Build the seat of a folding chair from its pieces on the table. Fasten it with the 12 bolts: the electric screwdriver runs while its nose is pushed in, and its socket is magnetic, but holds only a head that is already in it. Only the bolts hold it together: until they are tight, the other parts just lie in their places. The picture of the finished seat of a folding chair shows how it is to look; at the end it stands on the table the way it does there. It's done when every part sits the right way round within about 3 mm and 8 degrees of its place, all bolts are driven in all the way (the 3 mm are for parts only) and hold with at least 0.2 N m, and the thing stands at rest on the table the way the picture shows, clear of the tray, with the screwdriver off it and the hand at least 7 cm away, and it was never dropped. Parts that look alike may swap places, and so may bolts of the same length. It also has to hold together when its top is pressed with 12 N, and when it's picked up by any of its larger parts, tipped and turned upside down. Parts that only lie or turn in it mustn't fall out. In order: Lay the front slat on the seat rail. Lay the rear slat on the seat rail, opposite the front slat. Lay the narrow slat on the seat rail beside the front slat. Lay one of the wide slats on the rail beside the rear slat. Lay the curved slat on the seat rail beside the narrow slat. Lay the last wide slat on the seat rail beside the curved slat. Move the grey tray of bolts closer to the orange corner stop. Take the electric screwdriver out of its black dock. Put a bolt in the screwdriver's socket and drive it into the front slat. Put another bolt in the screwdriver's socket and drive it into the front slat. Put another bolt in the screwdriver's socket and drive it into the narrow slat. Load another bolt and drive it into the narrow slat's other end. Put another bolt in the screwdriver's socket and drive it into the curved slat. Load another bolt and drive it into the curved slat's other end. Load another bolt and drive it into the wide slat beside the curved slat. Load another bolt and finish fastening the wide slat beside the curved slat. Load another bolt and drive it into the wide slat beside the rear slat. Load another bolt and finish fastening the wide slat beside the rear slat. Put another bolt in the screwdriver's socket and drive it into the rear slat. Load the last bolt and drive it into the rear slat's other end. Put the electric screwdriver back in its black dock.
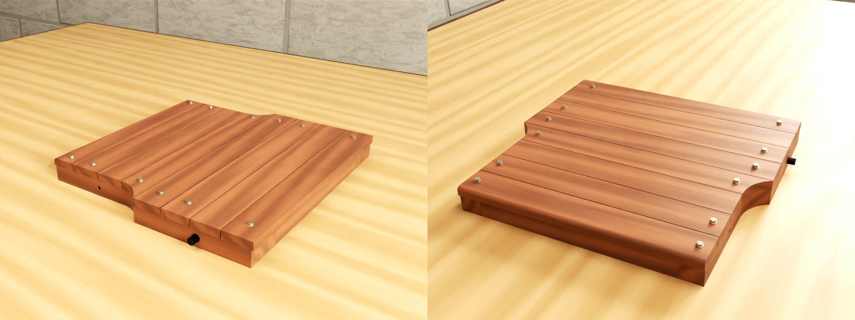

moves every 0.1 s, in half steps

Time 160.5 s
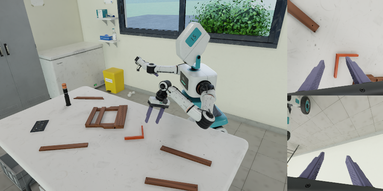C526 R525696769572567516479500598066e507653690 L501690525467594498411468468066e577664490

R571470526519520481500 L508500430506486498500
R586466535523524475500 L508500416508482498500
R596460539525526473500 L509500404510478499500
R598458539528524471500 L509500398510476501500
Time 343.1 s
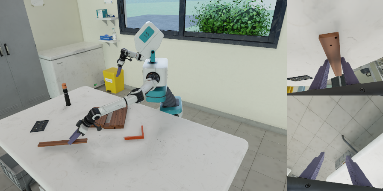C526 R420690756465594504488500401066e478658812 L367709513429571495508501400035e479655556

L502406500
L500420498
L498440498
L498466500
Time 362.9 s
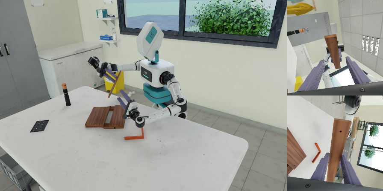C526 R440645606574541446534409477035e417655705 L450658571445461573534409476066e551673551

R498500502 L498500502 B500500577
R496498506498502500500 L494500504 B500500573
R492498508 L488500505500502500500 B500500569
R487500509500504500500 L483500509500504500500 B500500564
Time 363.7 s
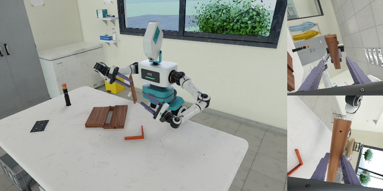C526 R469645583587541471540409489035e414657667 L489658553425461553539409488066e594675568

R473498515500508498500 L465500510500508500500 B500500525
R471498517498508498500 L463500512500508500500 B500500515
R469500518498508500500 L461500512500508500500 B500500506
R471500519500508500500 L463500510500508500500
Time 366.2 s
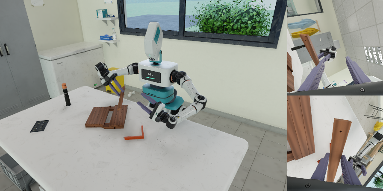C526 R446670595556569454576435496035e399664689 L483658555427461556539409486066e588678567

R432590534491500552500
R432588536493500552500
R430582536495500552500
R432578534497500550500
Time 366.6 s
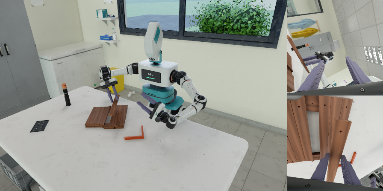C526 R431690603526582449595469499035e396667702 L483658555427461556539409486066e588678567

R440570533500500544500
R452558528500500536500
R467540520501500526500
R479524513501500516500
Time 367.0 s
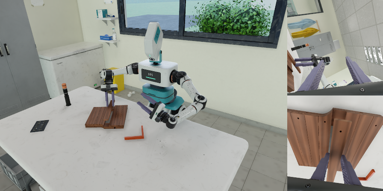C526 R420702609503586449600497499035e395669710 L483658555427461556539409486066e588678567

hold
hold
hold
hold
hold
R500500500
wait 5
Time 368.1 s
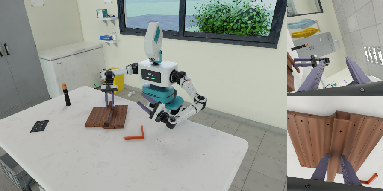C526 R419704609500586449600499499035e395669711 L483658555427461556539409486066e588678567

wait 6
R500500500500500502500
R500508500500500506500
R502518500501500510500
R502526500501500514500
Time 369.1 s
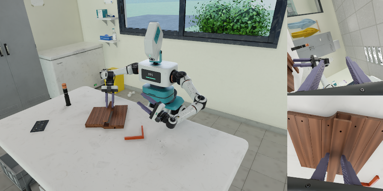C526 R419706609497586450600503499035e395670710 L483658555427461556539409486066e588678567

R502532500501498516500
R500528500499498512500
R500524500500500506500
R500516500
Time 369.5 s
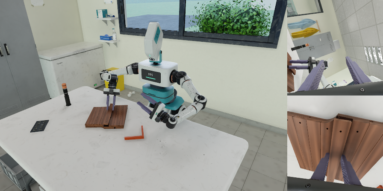C526 R419712609489586450599512500035e396672709 L483658555427461556539409486066e588678567

R502512500
hold
hold
R502502500
R504502500
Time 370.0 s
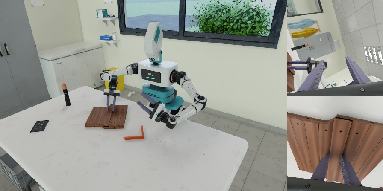C526 R419713609489586450599512500035e396672709 L483658555427461556539409486066e588678567

R506502500500500496500
R506504500501500490500
R504506500499500484500
R502506500499500482500
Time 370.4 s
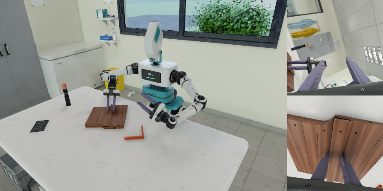C526 R420714609495586450600506499035e396673711 L483658555427461556539409486066e588678567

R502504500501500488500
R502504500500500494500
hold
hold
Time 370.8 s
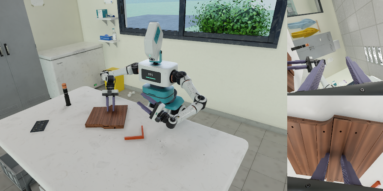C526 R420714610500586449600500499035e396673712 L483658555427461556539409486066e588678567

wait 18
R500502500
hold
hold
hold
hold
hold
hold
R500502500500500500514
R500502500500500500509
hold
hold
hold
hold
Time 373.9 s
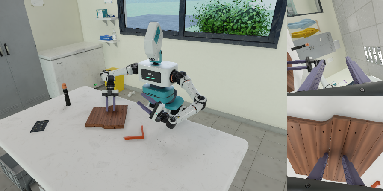C526 R420714610500586449600500499044e396673712 L483658555427461556539409486066e588678567

hold
R498496500
R498488502
R500470508
R501454516500500500522e495474510
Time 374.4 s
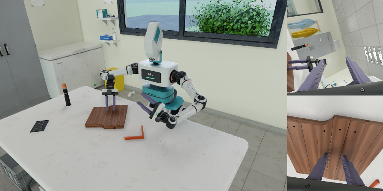C526 R420711610500586449600500499044e395672713 L483658555427461556539409486066e588678567

R501444524
R499444528
R499456526
R499470518
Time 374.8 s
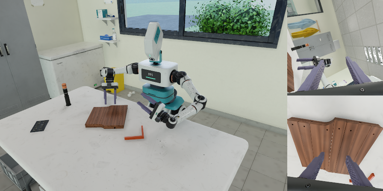C526 R420700616500586449600500499066e395666716 L483658555427461556539409486066e588678567

R500486508
hold
hold
hold
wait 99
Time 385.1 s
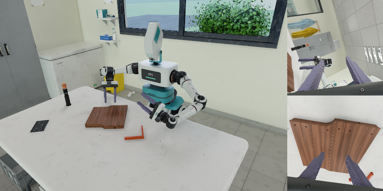C526 R420698617500586450600499499066e395665717 L483658555427461556539409486066e588678567

L502502500500500496500
L504506500498498492500
L508510498497496482500
L512516497493494472500
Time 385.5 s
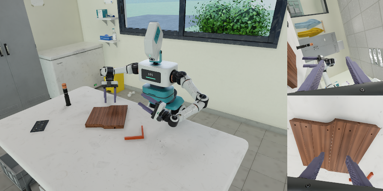C526 R420698617500586450600499499066e395665717 L484660555422469555530405488066e591675568

L518524497492490462500
L522530495492486454500
L526532493491484449500
L530534494491484449500
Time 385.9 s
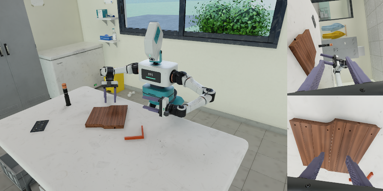C526 R420698617500586450600499499066e395665717 L489667554412502547496400496066e604666571

L530534492493482450500
L531532490493480450500
L533532490491478449500
L535532488491476449500
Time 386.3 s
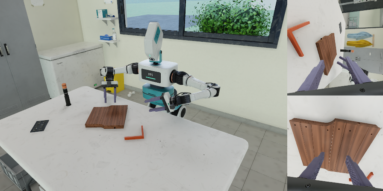C526 R420698617500586450600499499066e395665717 L496674552413538532460409498066e612659577

L535532488491474451500
L537532488491474451500
L539530488490472453500
L539528486490470453500
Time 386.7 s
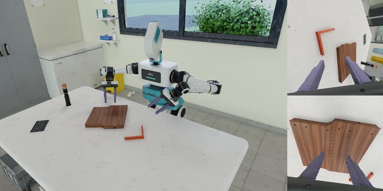C526 R420698617500586450600499499066e395665717 L505680550428568512431428493066e615656579

L541528484488470455500
L541528484488468455500
L541526486486468457500
L541524488486468457500
